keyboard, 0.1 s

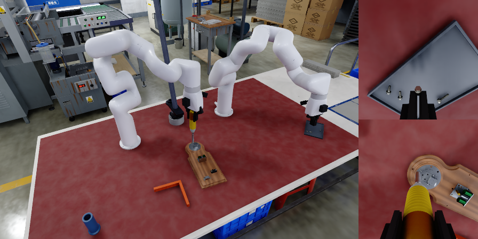R 31 641 886, -1 100 -1, 71 0 -70, 34. L 740 798 988, 6 98 -16, 96 -1 29, 2. Camera 858, -3 60 80, 100 6 0

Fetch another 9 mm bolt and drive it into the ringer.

R> f1 s1 x13 L> a7 r1 s4 e3 x2
